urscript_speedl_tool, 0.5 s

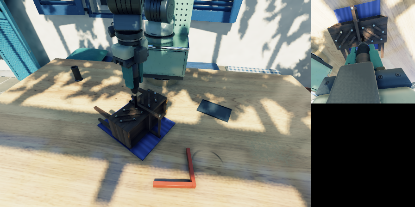R -66 259 401, 0 100 0, -60 0 -80, 32. Camera 502, 1 66 75, 100 -1 0

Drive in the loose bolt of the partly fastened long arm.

speedl(in_tool([0.055, 0.006, -0.041, 0.00, 0.00, 0.00]), a=5)
rq_move(194)
